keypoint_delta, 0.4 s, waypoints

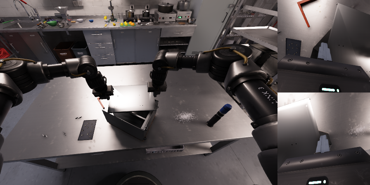R 110 537 479, 2 98 17, 100 -2 4, 0. L -201 538 453, 5 97 26, 100 -7 6, 0. Base. Camera 1504, 0 73 68, 100 0 0

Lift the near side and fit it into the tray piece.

R494497499494500500494501501 L506497501505499500505500501 B500500500
